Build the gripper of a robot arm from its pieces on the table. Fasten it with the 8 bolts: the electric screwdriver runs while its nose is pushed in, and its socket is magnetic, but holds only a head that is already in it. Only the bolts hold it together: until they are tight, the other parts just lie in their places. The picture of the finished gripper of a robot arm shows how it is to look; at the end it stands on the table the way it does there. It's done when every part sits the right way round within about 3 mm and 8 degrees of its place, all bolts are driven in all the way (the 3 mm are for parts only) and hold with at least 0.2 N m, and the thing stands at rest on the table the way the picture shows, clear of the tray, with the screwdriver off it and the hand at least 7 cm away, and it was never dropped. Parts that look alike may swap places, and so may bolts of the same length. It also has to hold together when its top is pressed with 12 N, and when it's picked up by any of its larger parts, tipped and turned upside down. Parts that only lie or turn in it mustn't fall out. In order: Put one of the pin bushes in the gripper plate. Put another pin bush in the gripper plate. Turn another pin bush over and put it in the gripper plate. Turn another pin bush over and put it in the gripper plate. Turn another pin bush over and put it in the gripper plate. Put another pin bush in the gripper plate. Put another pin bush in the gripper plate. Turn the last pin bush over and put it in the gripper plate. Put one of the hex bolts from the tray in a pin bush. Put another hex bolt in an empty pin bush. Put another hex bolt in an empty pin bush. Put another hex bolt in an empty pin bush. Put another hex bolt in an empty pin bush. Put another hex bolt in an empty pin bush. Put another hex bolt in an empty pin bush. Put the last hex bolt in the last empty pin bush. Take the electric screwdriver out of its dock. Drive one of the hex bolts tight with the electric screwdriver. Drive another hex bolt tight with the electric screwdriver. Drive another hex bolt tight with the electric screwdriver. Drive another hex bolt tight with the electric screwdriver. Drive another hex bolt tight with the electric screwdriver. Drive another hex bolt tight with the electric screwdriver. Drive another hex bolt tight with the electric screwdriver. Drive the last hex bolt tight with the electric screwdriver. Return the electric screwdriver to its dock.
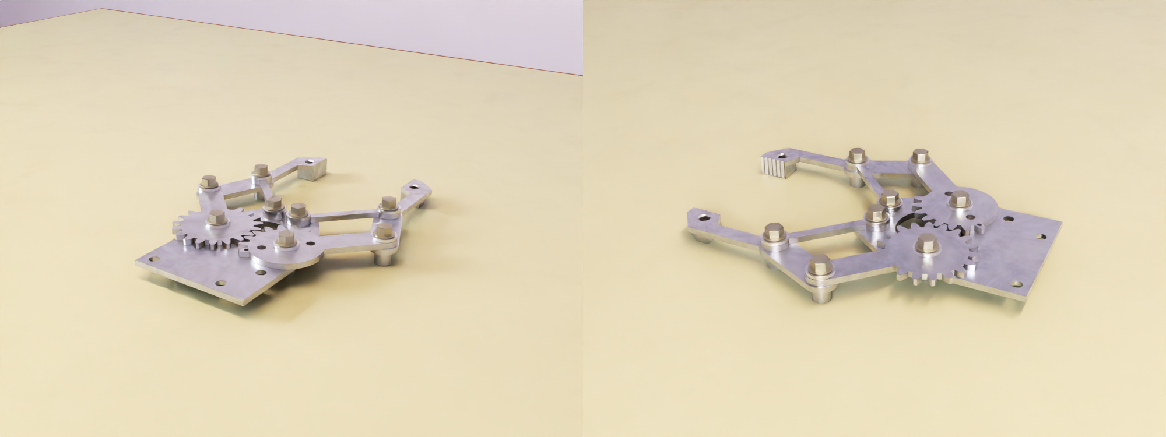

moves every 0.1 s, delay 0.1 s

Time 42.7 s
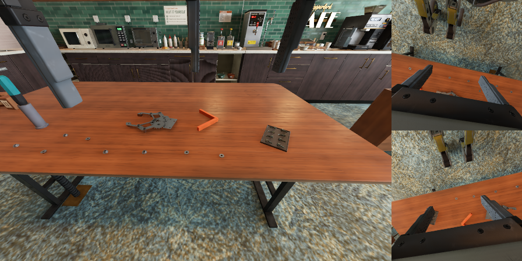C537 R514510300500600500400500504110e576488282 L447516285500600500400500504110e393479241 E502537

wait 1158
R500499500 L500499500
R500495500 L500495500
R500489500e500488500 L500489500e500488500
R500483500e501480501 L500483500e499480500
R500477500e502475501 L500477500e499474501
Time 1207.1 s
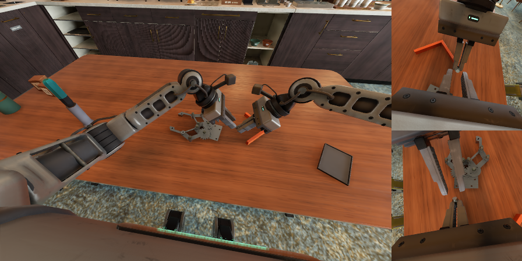C552 R540595324446584508515501599005e615535265 L534588325570571490485500401019e436573298 E508552

L507508497499501501500
L507507498
L505505499
L503503499
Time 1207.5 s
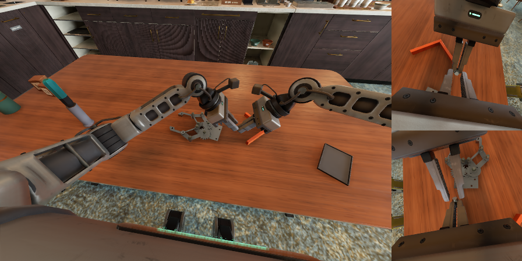C552 R540595324446584508515501599005e615535265 L537591325569571489484499401019e438573297 E508552

L502502500
hold
L500501500
L501501499
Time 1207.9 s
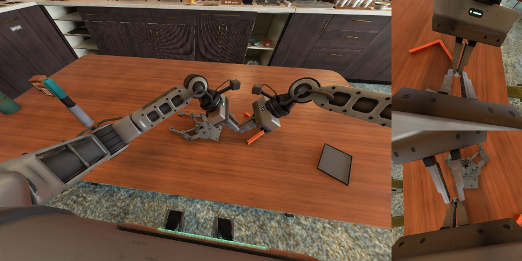C552 R540595324446584508515501599005e615535265 L537592324569571489484499401019e439574297 E508552

L501500499500500500481
hold
hold
L500500500
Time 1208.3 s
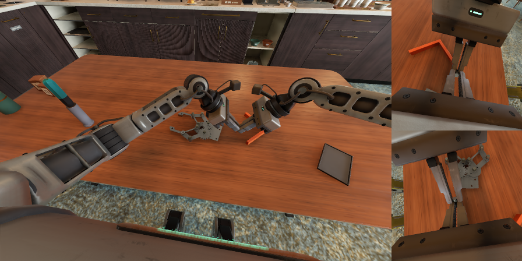C552 R540595324446584507515501599005e615535265 L537592324569571489485500401010e439574297 E508552

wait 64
R500500500500499500515
R500500500500499500509
hold
hold
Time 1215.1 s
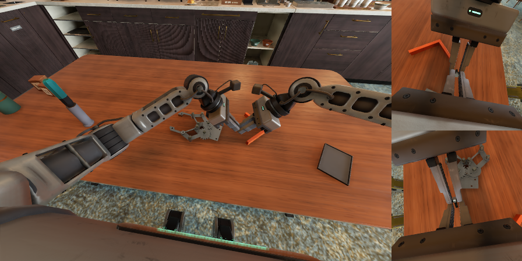C552 R540595324446584507514501599014e615536266 L537592324569571489484499401010e439574297 E508552

R502498500
R506491499
R511486494500501500510
R514487483
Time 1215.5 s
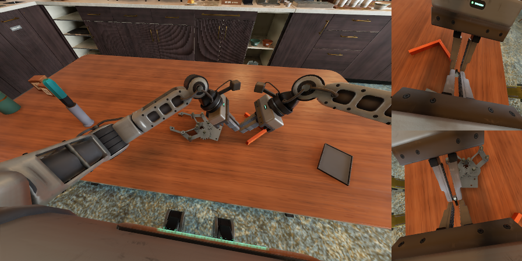C552 R543591322446584508515501599024e617534263 L537592324569571489484499401010e439574297 E508552

R515493472e516492473 L497498501500500501500
R511503467 L488496502501501503500
R507509468 L477496504503503507500
R504510475500499500500 L463502507505507514500
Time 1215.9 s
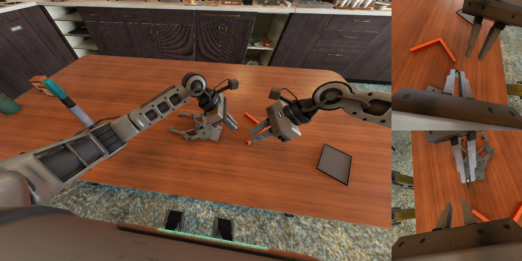C552 R547592310446584508515501599024e623533252 L532591325565575489483501402010e436572299 E508552

R502508483 L453507509507509521500
R501505489 L446509512508510523500
R501504492 L443509512508511524500
R501503494 L443509511508511525500
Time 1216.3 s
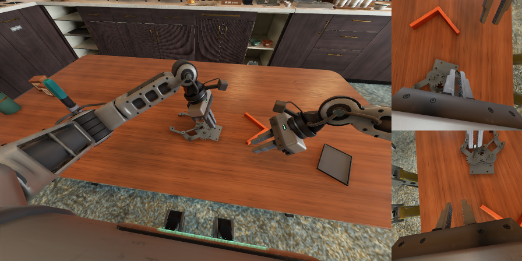C552 R548595304446584508514500599024e624533247 L510594330536593491467504406010e428563303 E508552

R500502495 L445509510508511524500
L449511510507510522500
L459514509505508518500
L477517506503504511500
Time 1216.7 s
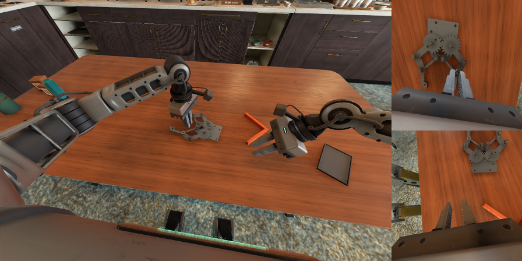C552 R548595303446584507514501599024e625533246 L488599335504600499453501412010e422556305 E508552

L490517503502502505500
L497514501
L499510501
L500506500
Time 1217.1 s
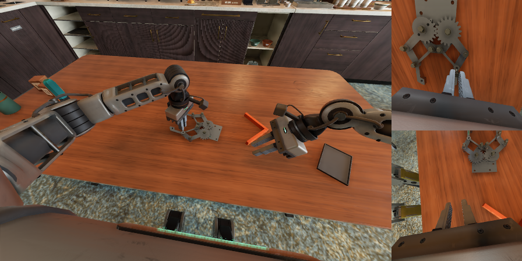C552 R548595303446584507514501599024e625533246 L485606336500600500451500413010e421558304 E508552

L500503500
hold
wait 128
L500501500
L501503500
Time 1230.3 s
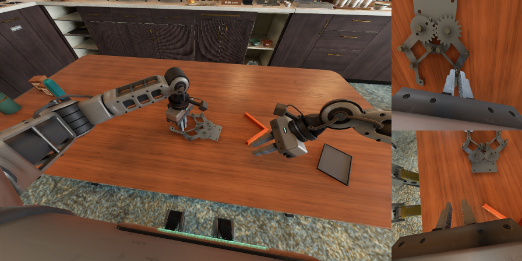C552 R548595303446584507514501599024e625533246 L485606336500600501451501413010e421558303 E508552

L501506499e503505497
L500505499
L499503500
L499502501
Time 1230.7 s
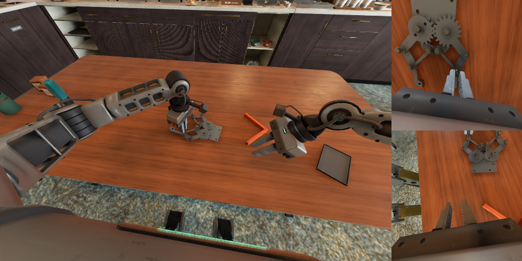C552 R548596303446584507514501599024e624534247 L486609335500600501451501413010e421560303 E508552

L500502500
R500500500 L500503500
hold
L500504500
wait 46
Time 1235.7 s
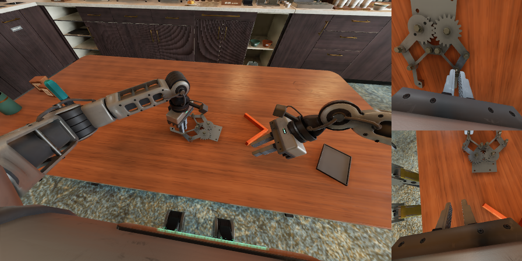C552 R548596303446584507514500599024e624534247 L486609336500600501451501413010e422560303 E508552

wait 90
L499502500
L499500500
L499500501
hold
L500501500
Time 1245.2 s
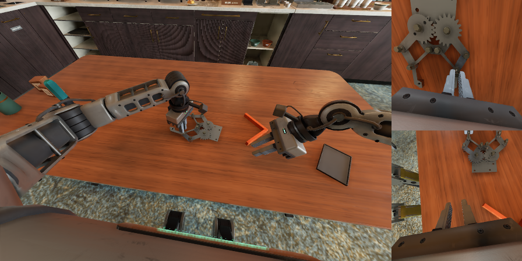C552 R548596303446584507514501599024e624534246 L485609336500600500451500413010e421560303 E508552

L500502500
hold
L500502501
L500502501
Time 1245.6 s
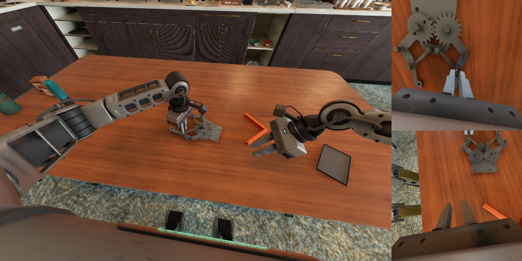C552 R548596303446584507514501599024e624534247 L485610336500600500451500413010e421560302 E508552

hold
hold
hold
hold
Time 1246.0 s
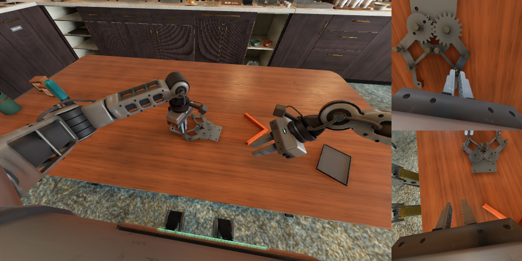C552 R548596303446584507514501599024e624534247 L485610336500600500451500413010e421560302 E508552

hold
hold
hold
hold
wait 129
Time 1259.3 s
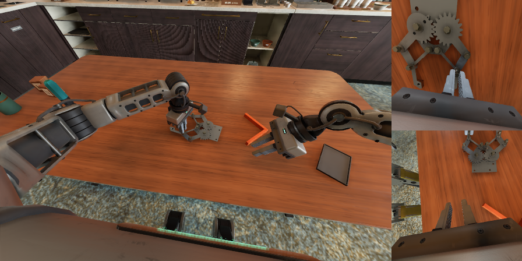C552 R548596303446584507514501599024e624534247 L485610336500600500451500413010e421560302 E508552

hold
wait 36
R499500501500500500540 L500501500
R494501506500501502540 L500502500
R487502512501502505540 L500504500
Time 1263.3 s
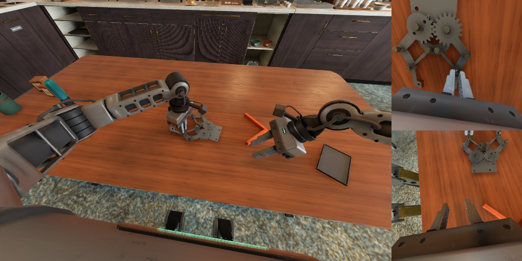C552 R546596305444582508515501599064e624534248 L485611336500600501451501413010e421560302 E508552

R477503519502504507539 L500505500
R469504526503505509500 L500505500
R464505531503505511500
R462506535503505512500 L500501500500500500515
